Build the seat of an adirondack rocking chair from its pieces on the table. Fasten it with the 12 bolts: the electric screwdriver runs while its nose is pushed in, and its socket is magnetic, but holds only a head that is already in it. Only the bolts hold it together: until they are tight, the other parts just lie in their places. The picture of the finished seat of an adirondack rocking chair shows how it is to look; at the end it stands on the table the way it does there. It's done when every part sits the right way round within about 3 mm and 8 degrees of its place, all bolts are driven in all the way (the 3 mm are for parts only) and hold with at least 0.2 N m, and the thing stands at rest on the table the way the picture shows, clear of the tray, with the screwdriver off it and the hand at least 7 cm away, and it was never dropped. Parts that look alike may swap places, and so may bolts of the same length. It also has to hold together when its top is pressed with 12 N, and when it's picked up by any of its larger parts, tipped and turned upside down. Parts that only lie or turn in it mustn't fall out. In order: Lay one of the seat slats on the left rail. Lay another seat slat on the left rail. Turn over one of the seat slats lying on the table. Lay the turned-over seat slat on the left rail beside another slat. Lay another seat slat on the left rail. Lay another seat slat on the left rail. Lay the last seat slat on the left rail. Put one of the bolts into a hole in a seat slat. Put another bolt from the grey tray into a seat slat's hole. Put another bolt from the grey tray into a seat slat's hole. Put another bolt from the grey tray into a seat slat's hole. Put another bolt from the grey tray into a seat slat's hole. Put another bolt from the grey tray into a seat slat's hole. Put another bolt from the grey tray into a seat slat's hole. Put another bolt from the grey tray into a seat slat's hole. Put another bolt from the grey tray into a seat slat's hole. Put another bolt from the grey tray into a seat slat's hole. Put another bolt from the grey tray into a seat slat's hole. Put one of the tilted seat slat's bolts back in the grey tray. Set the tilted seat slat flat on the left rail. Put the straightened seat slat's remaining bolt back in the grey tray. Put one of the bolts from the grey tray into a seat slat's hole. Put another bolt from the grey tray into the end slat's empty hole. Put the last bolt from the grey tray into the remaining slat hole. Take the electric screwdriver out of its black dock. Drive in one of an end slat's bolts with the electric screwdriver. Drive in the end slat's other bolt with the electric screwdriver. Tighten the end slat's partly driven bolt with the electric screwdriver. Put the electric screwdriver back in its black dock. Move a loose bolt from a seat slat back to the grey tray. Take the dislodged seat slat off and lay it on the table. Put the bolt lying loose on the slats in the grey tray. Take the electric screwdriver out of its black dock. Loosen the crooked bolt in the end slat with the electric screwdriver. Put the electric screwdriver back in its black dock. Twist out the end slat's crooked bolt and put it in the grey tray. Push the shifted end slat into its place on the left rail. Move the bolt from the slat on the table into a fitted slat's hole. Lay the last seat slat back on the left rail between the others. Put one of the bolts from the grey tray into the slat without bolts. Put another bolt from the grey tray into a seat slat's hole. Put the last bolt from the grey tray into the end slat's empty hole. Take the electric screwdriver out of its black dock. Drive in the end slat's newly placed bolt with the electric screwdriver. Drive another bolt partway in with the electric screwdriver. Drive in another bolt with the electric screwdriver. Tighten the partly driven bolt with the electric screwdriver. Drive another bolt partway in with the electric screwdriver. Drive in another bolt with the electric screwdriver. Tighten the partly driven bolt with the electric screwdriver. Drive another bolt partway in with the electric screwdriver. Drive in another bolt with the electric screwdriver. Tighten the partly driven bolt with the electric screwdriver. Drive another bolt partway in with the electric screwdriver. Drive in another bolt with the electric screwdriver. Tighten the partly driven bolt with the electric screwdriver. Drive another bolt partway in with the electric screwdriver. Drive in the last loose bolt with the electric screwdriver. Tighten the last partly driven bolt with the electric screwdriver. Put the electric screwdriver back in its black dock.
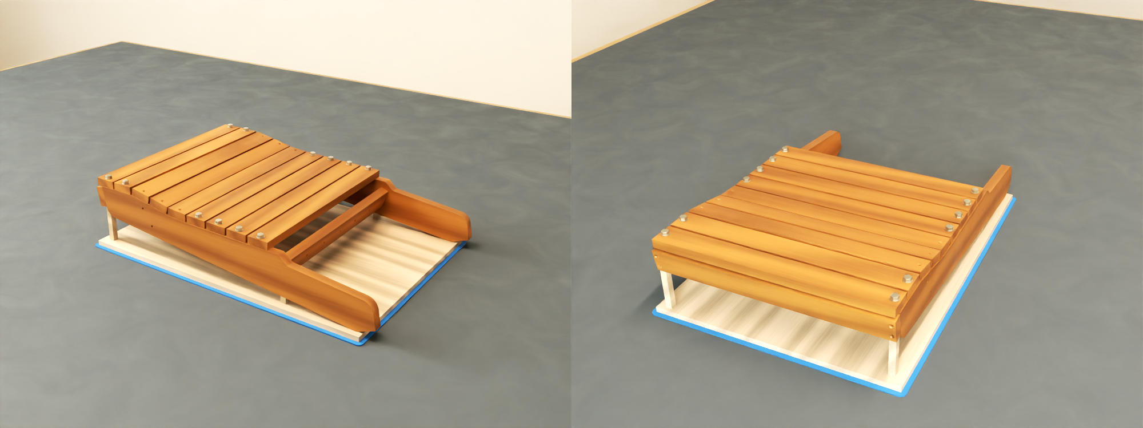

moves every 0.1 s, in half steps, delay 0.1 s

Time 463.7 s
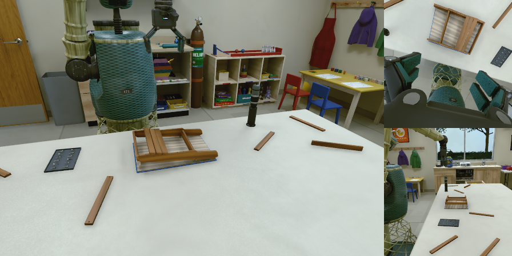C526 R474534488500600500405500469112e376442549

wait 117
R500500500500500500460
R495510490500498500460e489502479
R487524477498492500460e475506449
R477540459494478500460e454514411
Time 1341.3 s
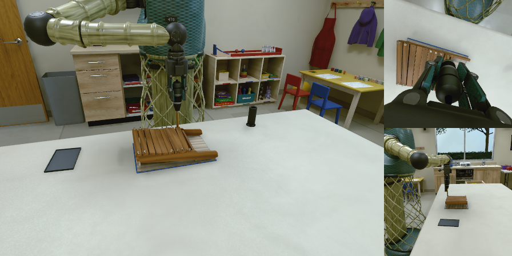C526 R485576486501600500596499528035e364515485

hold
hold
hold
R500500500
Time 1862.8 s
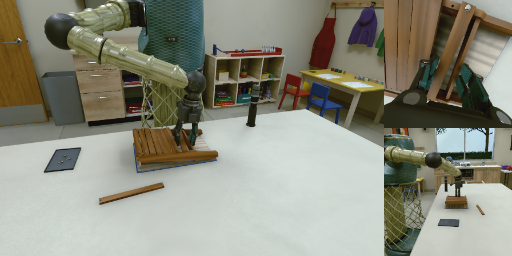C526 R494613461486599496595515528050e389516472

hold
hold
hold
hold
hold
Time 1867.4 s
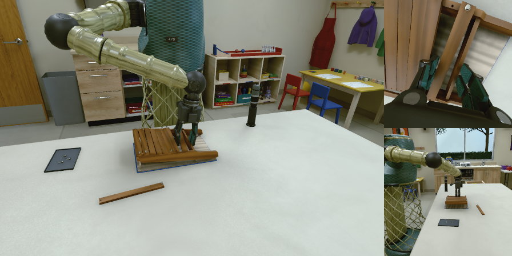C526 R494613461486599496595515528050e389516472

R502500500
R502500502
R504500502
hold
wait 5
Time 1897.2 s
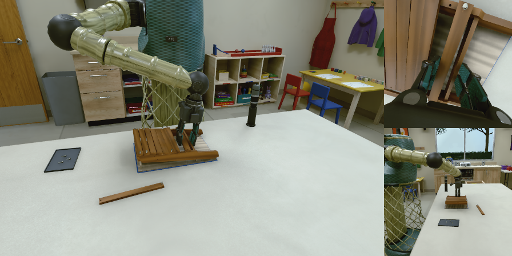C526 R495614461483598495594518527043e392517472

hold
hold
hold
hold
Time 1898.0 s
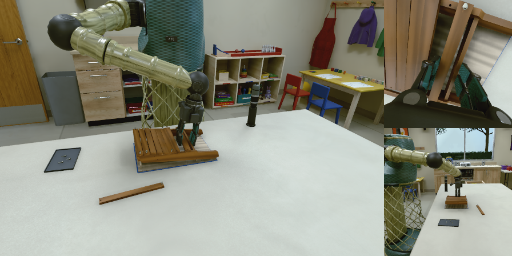C526 R495614461483598495594518527043e392517472

hold
hold
hold
hold
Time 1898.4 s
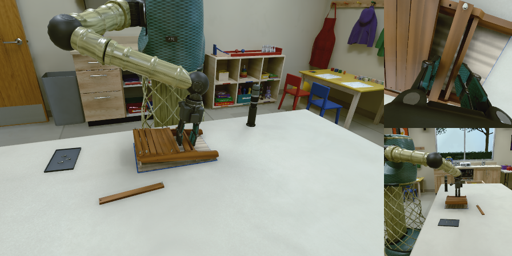C526 R495614461483598495594518527043e392517472

hold
R506500502500500500490
hold
hold
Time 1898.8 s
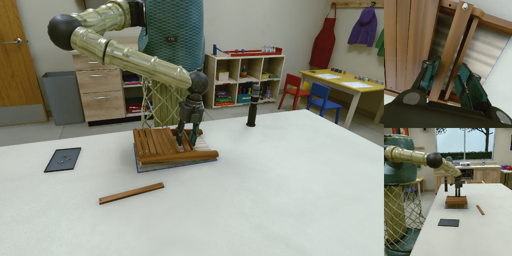C526 R495614461483598495595518527043e392517472

hold
R508502503500498502500
hold
hold
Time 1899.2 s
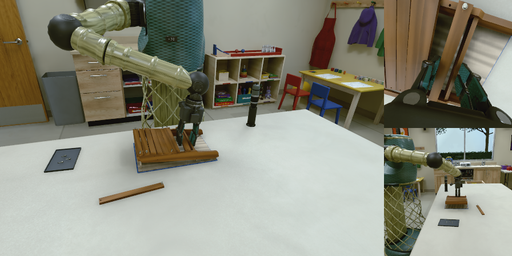C526 R495614461482598495595518527043e392517472

hold
hold
hold
hold
hold
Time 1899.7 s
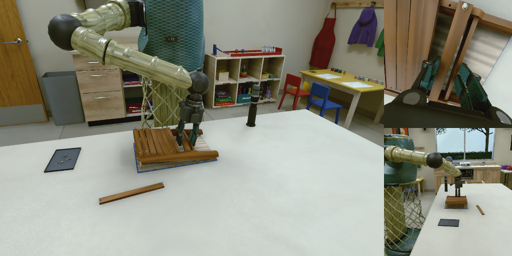C526 R495614461482598495594518527043e393517472

hold
hold
hold
hold
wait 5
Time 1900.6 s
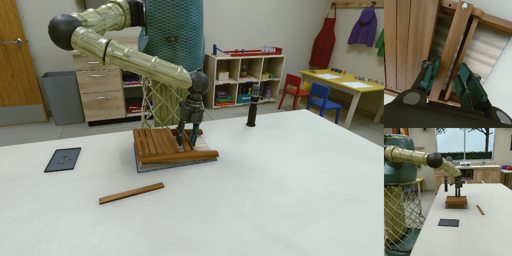C526 R495614461482598495594519527043e393517472

hold
hold
hold
hold
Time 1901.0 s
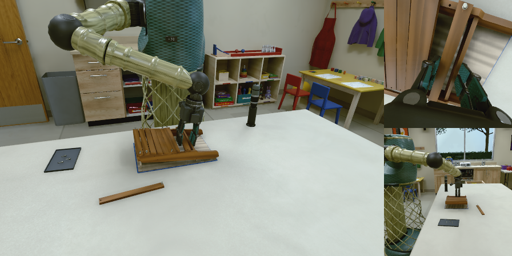C526 R495614461482598495594519527043e393517472

hold
hold
hold
hold
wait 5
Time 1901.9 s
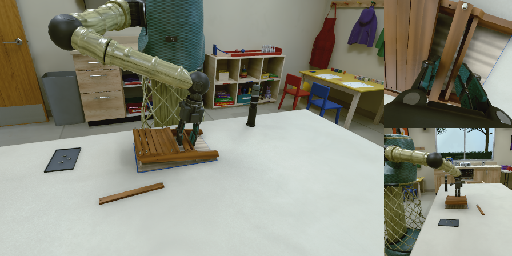C526 R495614461482598495594519527043e393517472

hold
R508500503500498500500
hold
hold
hold
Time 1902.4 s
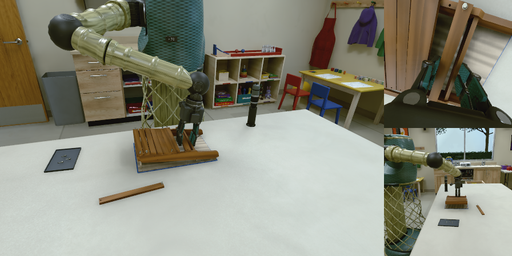C526 R495614461482598495594519527043e393516472

hold
hold
hold
hold
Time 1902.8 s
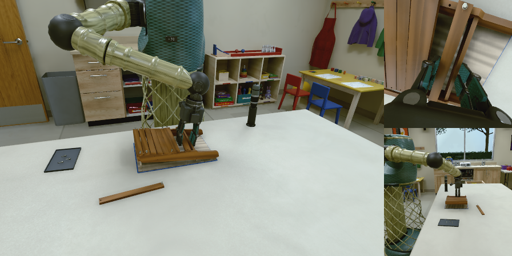C526 R495614461482598495594519527043e393516472

hold
hold
hold
hold
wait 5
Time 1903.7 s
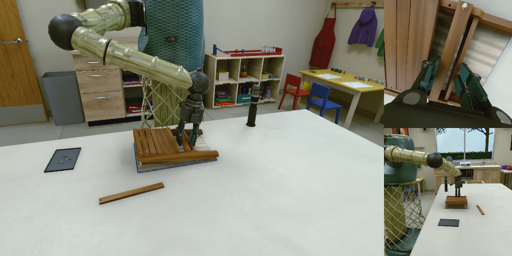C526 R495614461482598495594519527043e393516472

R506500502
R504500502
R502500502502498498500
R500498500502498498514
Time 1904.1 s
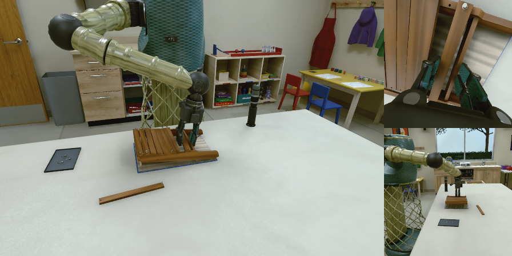C526 R495614461482598495594519527043e393516472

R500498500502498498508
hold
hold
R498500500
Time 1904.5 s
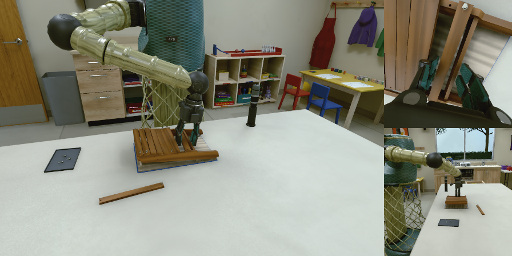C526 R495614461483598495594517528051e392516472

hold
hold
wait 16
R502498500
R503498490
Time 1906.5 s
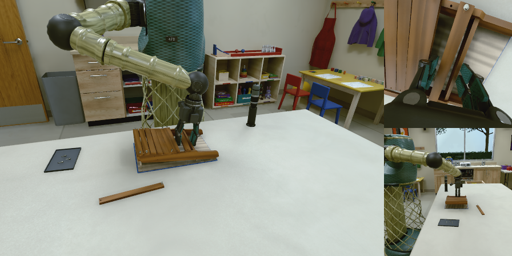C526 R495614461483599496594517528051e392516472

R507498480
R508500473
R508500471
R506500472
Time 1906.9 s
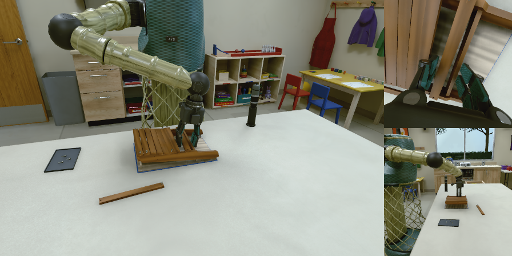C526 R496613458483599496594517528051e393516472

R506498472
R508498473498500500500
R508498475
R505498486
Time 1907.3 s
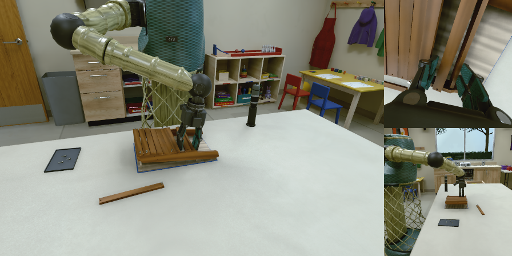C526 R498613451483598495594517528051e395516471

hold
R500500500
hold
hold
hold
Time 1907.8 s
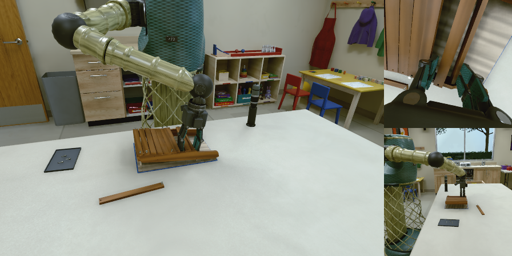C526 R498613449483598495594518528051e396516471

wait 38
R500500500500500500484
hold
hold
hold
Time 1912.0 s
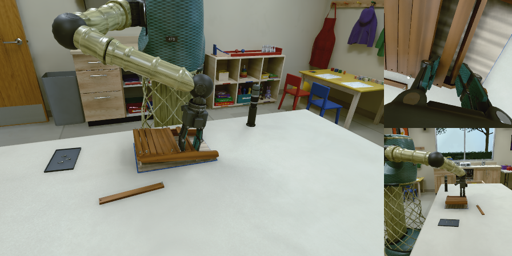C526 R499613449484599495594517528045e396516471

R496500498500500502500
hold
hold
R496500498500500502504
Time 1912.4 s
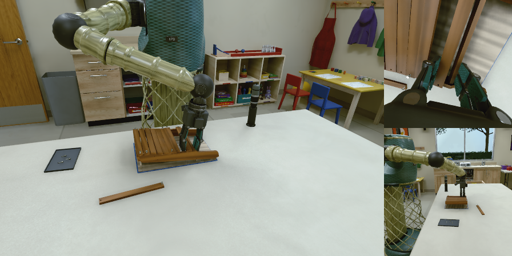C526 R499613449484599495594517528042e397516471

hold
hold
hold
hold
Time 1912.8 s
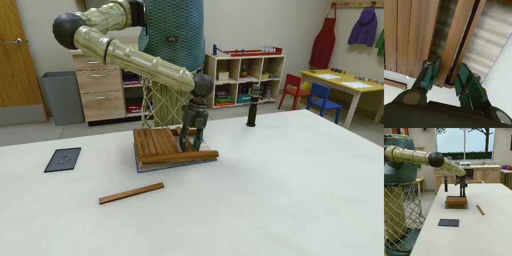C526 R499613449484599495594517528042e397516471

hold
hold
hold
hold
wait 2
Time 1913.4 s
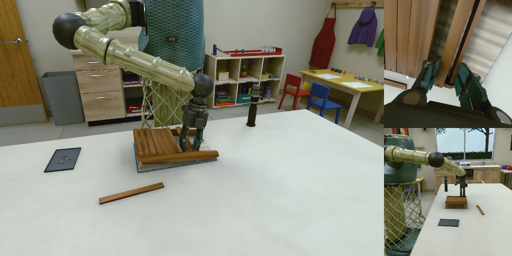C526 R499613449484599495594517528042e397516471

hold
hold
hold
hold
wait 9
